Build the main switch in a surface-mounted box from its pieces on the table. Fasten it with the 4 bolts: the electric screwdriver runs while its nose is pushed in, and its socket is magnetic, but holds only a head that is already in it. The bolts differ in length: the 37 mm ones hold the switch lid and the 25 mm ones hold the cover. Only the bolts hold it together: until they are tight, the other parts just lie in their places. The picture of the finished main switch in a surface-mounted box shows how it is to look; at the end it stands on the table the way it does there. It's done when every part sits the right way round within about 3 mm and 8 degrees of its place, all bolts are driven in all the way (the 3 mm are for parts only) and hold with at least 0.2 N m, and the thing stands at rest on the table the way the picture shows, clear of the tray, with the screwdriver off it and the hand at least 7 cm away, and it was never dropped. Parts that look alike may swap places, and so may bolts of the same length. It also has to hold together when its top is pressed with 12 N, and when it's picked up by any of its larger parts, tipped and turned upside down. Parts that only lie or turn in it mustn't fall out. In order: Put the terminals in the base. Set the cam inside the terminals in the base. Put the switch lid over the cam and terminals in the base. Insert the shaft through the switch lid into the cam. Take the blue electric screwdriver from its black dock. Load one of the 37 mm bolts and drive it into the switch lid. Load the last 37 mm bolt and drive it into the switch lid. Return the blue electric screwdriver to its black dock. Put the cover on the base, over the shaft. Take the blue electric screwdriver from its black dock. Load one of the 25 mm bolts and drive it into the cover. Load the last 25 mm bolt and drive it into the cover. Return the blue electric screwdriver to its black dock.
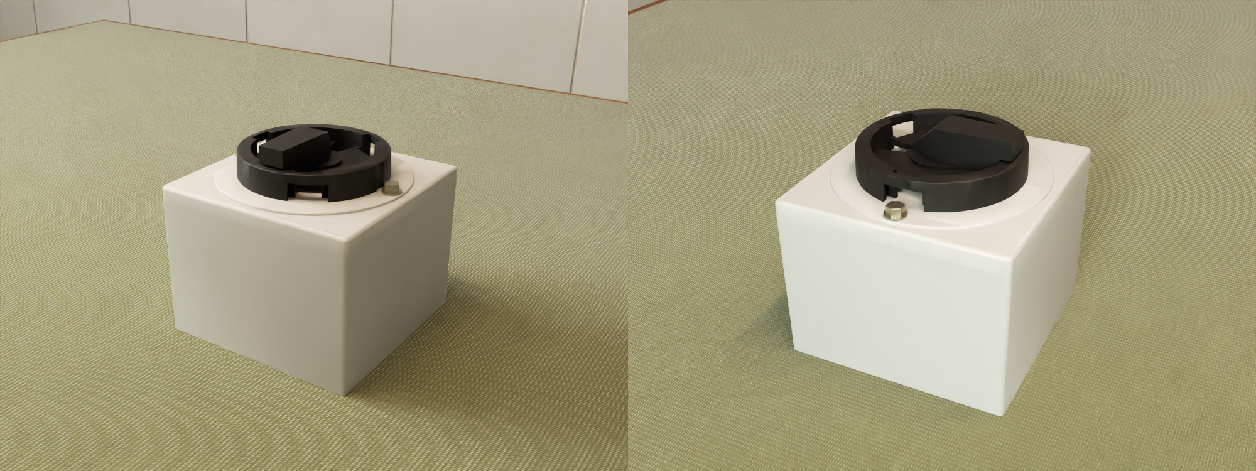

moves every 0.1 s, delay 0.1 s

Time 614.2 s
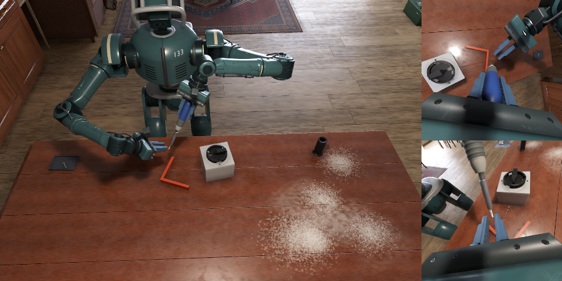C550 R458734444567560544556499417013e363707464 L477704458459587473413472541029e571671491

B497532501
L499499500 B497531501
B498528501
B498525501
B498523500
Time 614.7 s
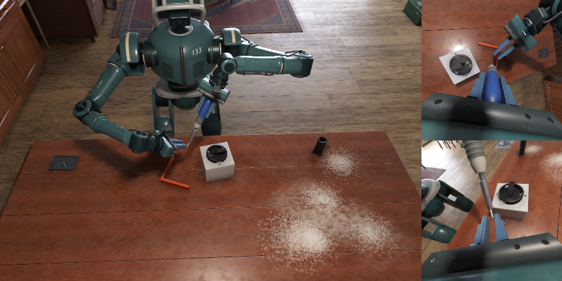C550 R476734447566560545557499418013e381707466 L495704461459587473413472541029e589671494

B499520500
R500500500 B499516501
B499513501
B499510500
B499506500
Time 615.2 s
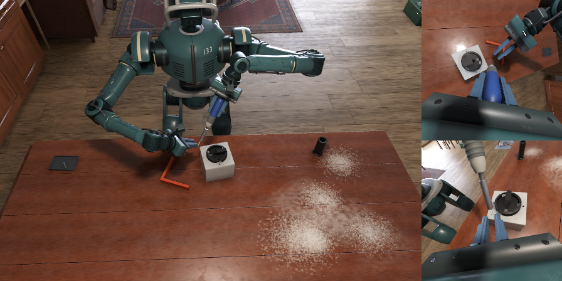C550 R486734448566560545557499418013e391707467 L506704463459587473413472541029e599671496

hold
hold
hold
hold
hold
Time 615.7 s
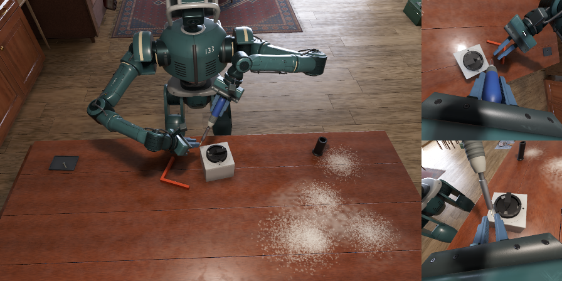C550 R488734448566560545557499418013e393707468 L507704463459587473413472541029e601671496

hold
hold
hold
hold
hold
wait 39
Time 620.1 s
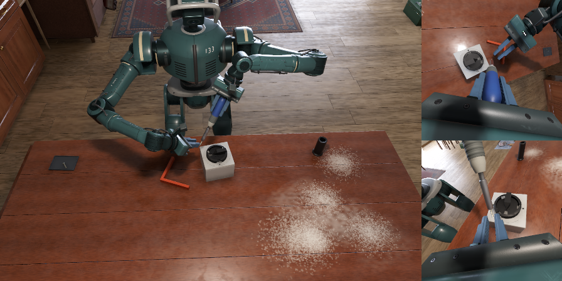C550 R488734448566560545557499418013e393707468 L507704463459587473413472541029e601671496

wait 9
R500500500500500500503
R501501502500502500500 L500499500501500498500
R503502504500504500496 L500498499503500495500
R506505507500509499500 L498495498507500490500
R510509511500515498490 L497492497511500484500
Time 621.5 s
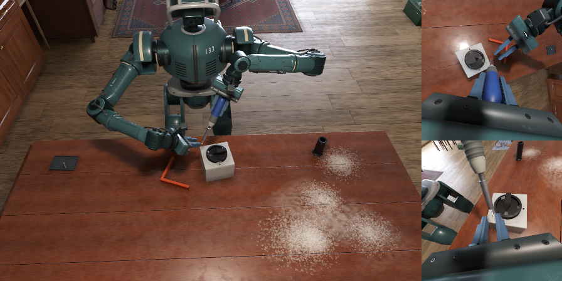C550 R489735450568560542553499415012e392707469 L507704463464590476412475540029e599670494

R512513515501519498500 L497491497514500479500
R513516516501521497500 L497492497515500477500
R511519514501518497500 L497502498512500482500
R506521508501511497500 L498516499506500490500
R503519504 L501521499502500496500
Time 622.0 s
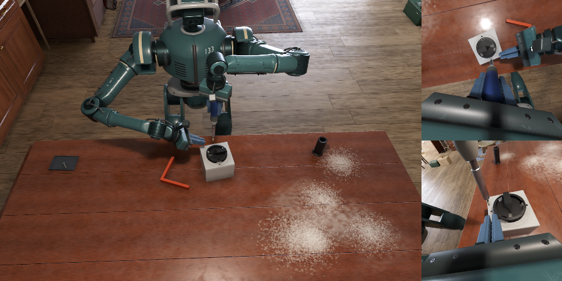C550 R495743457581556518522498403003e383712476 L505702461498600500407498537029e579659481

R501514501 L501517500
R500508500500500500500 L500510500
hold
hold
hold
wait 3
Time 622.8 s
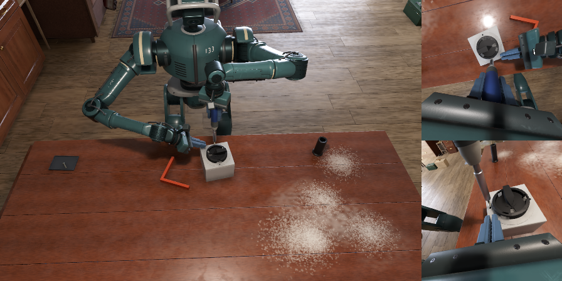C550 R496748458582555516520499402003e382715478 L506709461500600501407500537029e578662479

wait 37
L499501500
L499502501
L499503501
L499503500
L499503500
L500502500
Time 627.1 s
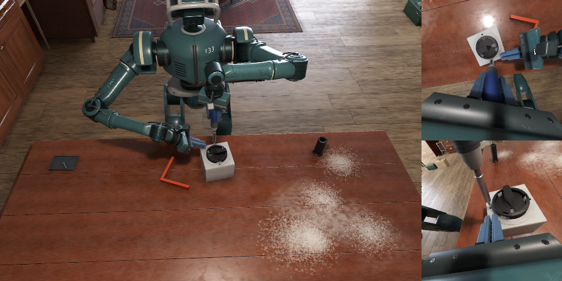C550 R496748458582555516520499402003e382715478 L505710461500600501407500536029e578663479

L500501501
hold
L500500500
hold
hold
hold
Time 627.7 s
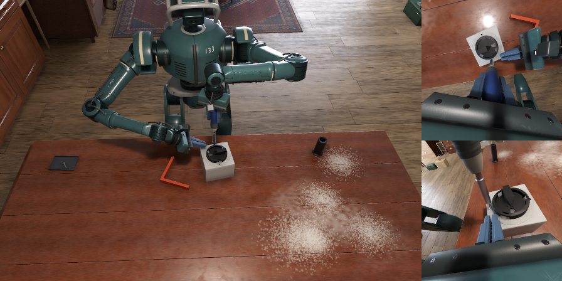C550 R496748458582555516520499402003e382715478 L505712461500600501407500537029e578663479

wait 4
L500500500
L500502501
L501504501
L501505500
L500505500
L500505500
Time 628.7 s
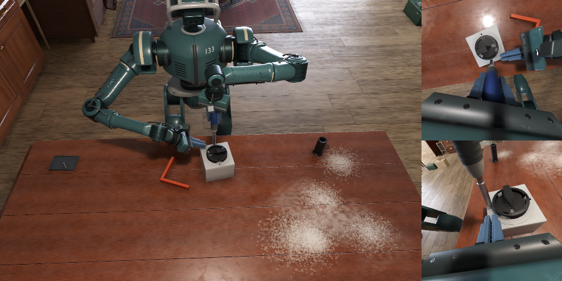C550 R496748458582555516520499402003e382715478 L505714461500600501407499537029e578664479

L500504501
L500503501
L500502500
hold
hold
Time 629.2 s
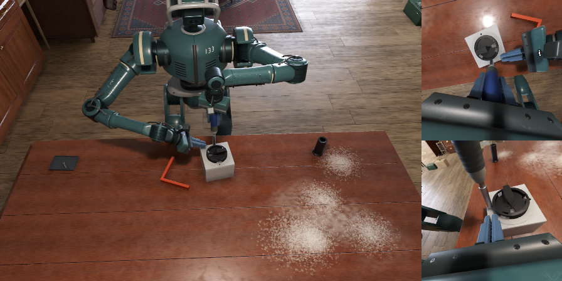C550 R496748458582555516520499402003e382715478 L505716461500600501407499536029e578665478

hold
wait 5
R500502500 L501501501
R500505500 L500504501
R500507500 L500506500
R500507499 L500507500
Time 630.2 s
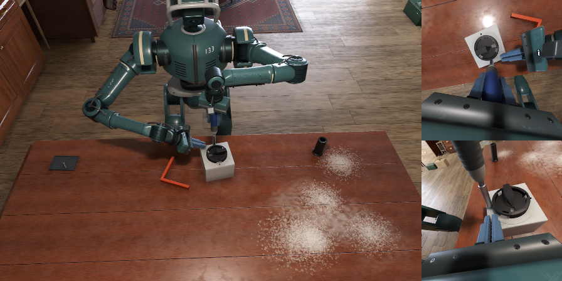C550 R496750458582555516520499402003e382715478 L505716462500600500407500537029e578666478

R500507499 L501507500
R500506499
R499508500
R499510500
R499511500
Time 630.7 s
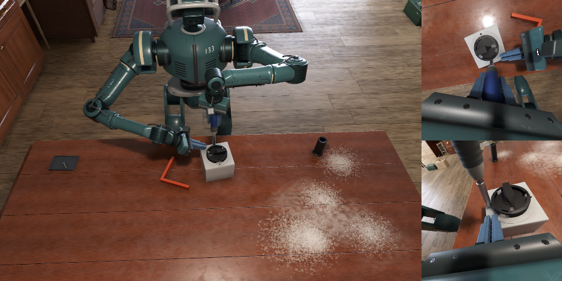C550 R496751457583554516520498402003e383717479 L505717462500600500407500536029e578666478

L501506499
hold
hold
hold
L500506500
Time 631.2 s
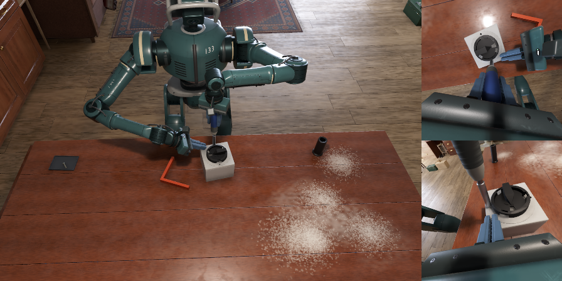C550 R496751457583553516520498402003e383717479 L505717462500600500407500536029e578666478

hold
hold
L501505499502500500500
L501505499
L501506500
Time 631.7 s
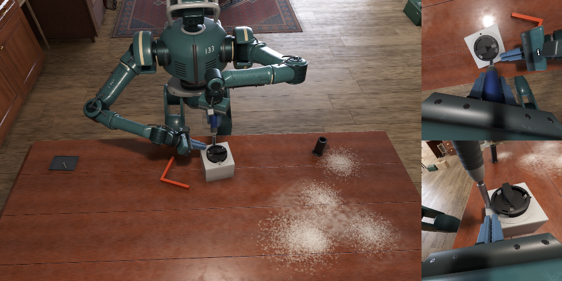C550 R496751457583553516520498402003e383717479 L505717461500600501407500536029e578666478

hold
hold
hold
hold
hold
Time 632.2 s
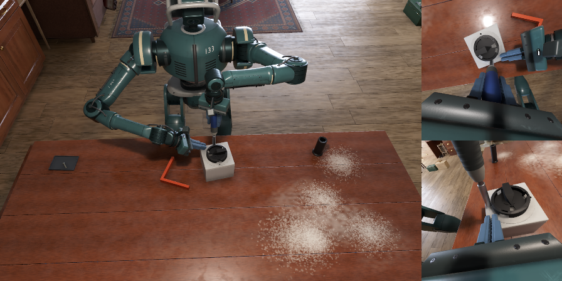C550 R496751457583553516520498402003e383717479 L505718462500600500407500536029e578667478

L500506500
hold
hold
L501505500
hold
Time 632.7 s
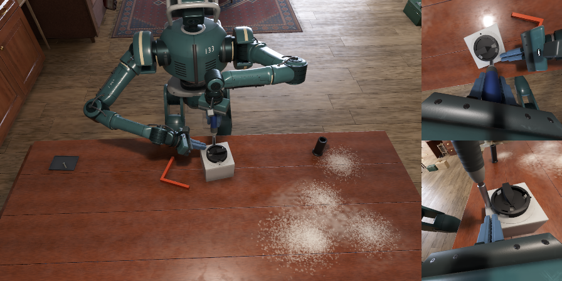C550 R496751457583553516520498402003e383717479 L505718462500600500407500536029e578667478

hold
hold
L501506500
L501507500501500500500
L501505500
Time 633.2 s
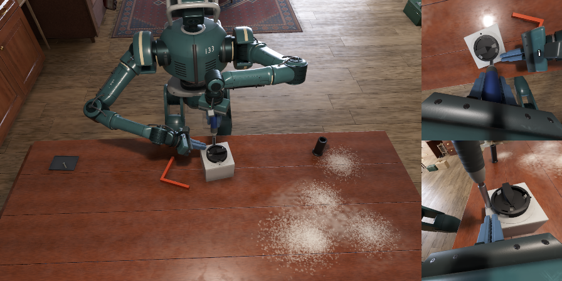C550 R496751457583553516520498402003e383717479 L505718461500600501407500536029e578667478

L501505500
hold
hold
hold
hold
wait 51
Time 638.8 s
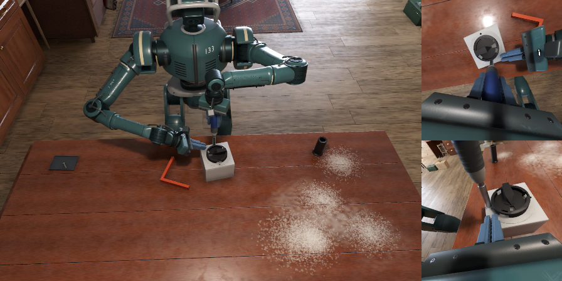C550 R496751457583553516520498402003e383717479 L505718462500600500407499536029e579667478

hold
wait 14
L500504500
L501500500
L501494500
L501487500e499491502
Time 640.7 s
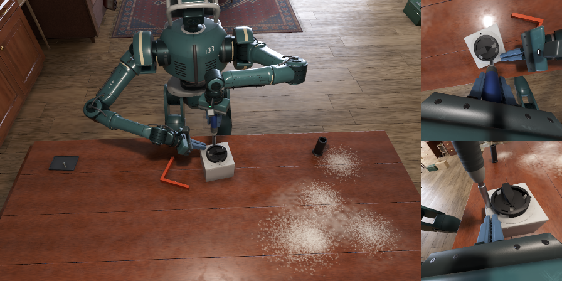C550 R496751457583553516520498402003e383717479 L505718462500600500407500536029e578667478

L500478500
L500472500
R498510501 L500472499
R498506501 L500477499
R498499501 L500484499
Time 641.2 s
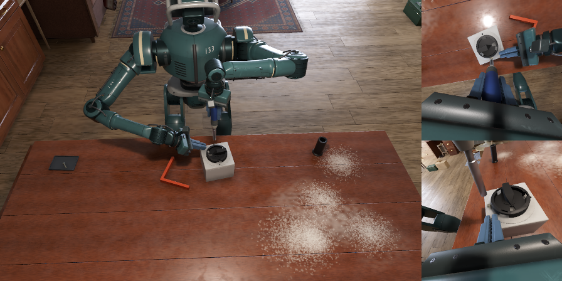C550 R496751457583553516520498402003e383717479 L505706462500600501407499536029e578661479

R498487500501501503500 L500493499
R496476500503503503500
R484479500509508505500 L500499500
R472490499516513508500
R464499498520516510500
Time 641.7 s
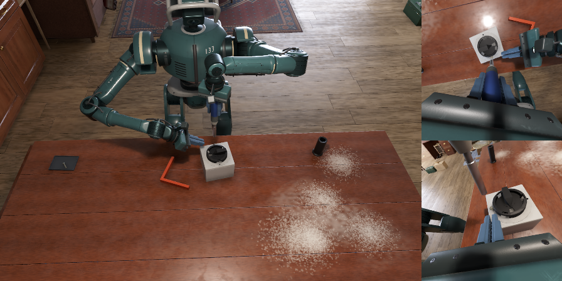C550 R492744457581557515514506401003e380711479 L506702462500600501407499536029e577659480

R463503499522518511500
R462505499522519512500e479482515
R460506498521520512500
R461506498520521511500
R462506499520521511500
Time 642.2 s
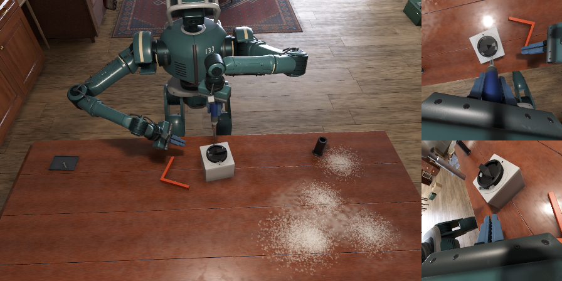C550 R471745456572568512474543413003e368702487 L506702462500600501407499536029e577659480

R462506499519522511500
R461506498519523512504
R461506498518523511500
R461506498517523511500
R461505498517524511500
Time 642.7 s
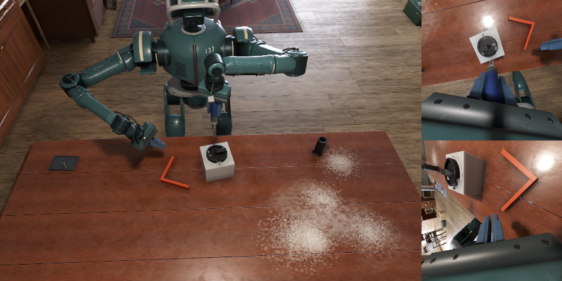C550 R450748455561579510434558453005e360696497 L506702462500600501407499536029e577659480

R462505498516524511500
R460505498515525510500
R460505499515525510500
R461505499514525510500
R461505499514526511503
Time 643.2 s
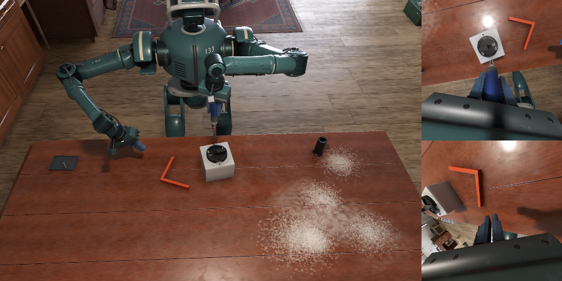C550 R428750454549587509413548507005e355692507 L505702462500600501407499536029e577659480

R460505499513527510500
R461505498512527510500
R461505498511528510500
R461505498510528510500
R460505498510528509500
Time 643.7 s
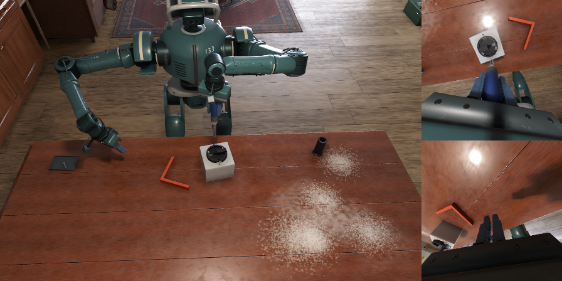C550 R406753452536593508423524560006e352689514 L506702462500600501407499536029e577659480

R460505498510529509500
R461505498508529509500
R461504499507529509503
R461504499507529509500
R461504499506529508500
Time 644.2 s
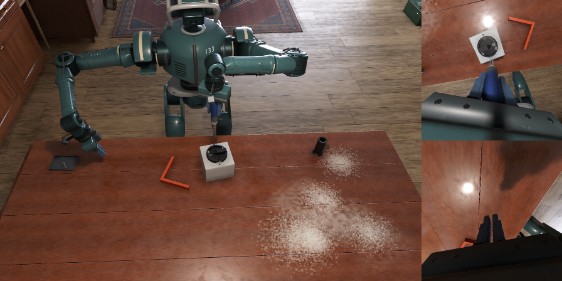C550 R384755451524597508466501594008e351688519 L506702462500600501407499536029e577659480

R461505499505529508500
R460505499505529508500
R461504498504530508500
R461504498503530508500
R461504499502530508500
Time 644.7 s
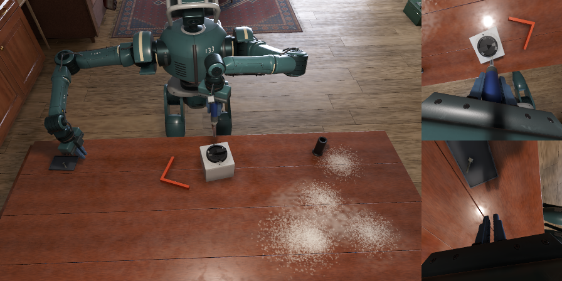C550 R362758450513599507522490597009e350687522 L506702462500600501407499536029e577659480

R461505498501530508500
R462507498501529507500
R466511498500526506500
R475517499499519505500
R486522499500511503500
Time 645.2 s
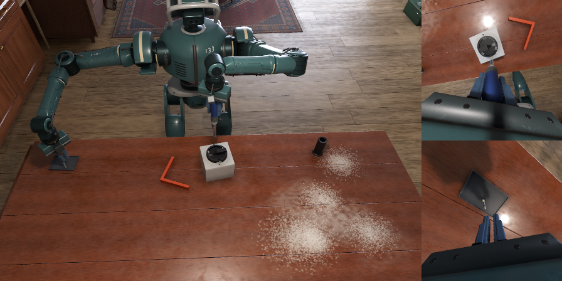C550 R341762448502600505571495570009e351688520 L506702462500600501407499536029e577659480

R494519499500505502500
R498513500
R499506500
R500502500
hold
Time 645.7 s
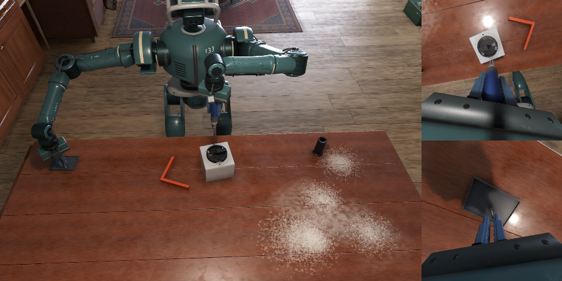C550 R337770448500600504579498562009e351690518 L506702462500600501407499536029e577659480

hold
hold
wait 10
R500503501
R501508502
R501511501
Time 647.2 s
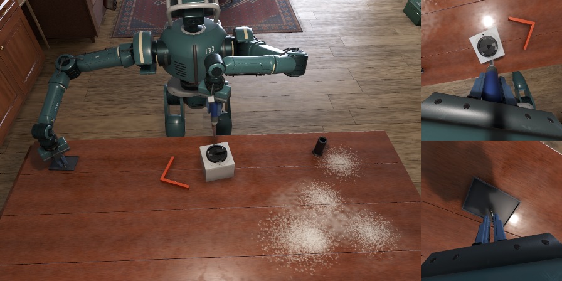C550 R337771448500600504578498562009e351690518 L506702462500600501407499536029e577659480

R501510500
R501507501
R502503502
R503500503
R503500503
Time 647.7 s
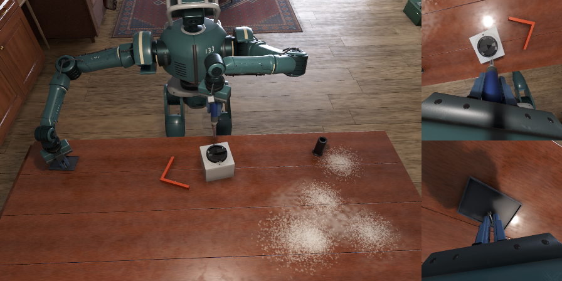C550 R338775449500600504578498562009e351691517 L506702462500600501407499536029e577659480

R502501502
hold
R500501500
R500502500
hold
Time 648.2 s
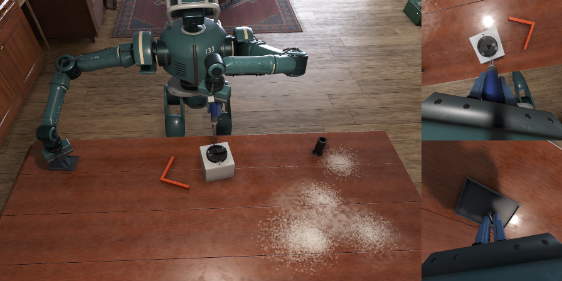C550 R339775450500600504578498562009e351690518 L506702462500600501407499536029e577659480

hold
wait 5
R500500500500500500491
hold
hold
hold
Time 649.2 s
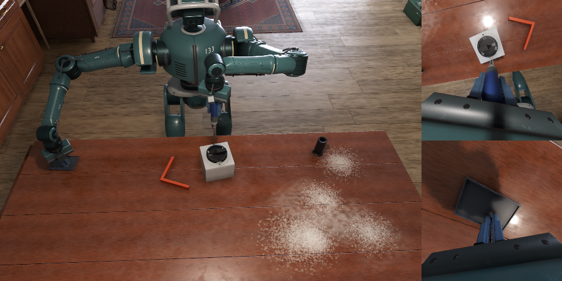C550 R339776450500600504578498562004e351690518 L506702462500600501407499536029e577659480

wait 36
R500498500 L499500499500500501500
R500493500 L496502495500500504500
R501487500500499500500 L492505489499500510500
R503479500500497499500 L486510479498500518500
R508474499499493499500 L481513471498500524500
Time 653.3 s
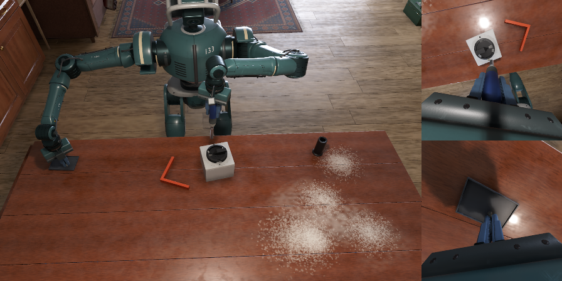C550 R339773450500600504578498562003e351690519 L504703459492600501407493536029e579662480

R517479497497484498500 L476515466498500529500
R525487495496476496500 L474515464498500531500
R530493495495471496500 L475514466498500530500
R532496495494470497500 L479511470498500525500
R533497495493470497500 L486507479498500518500
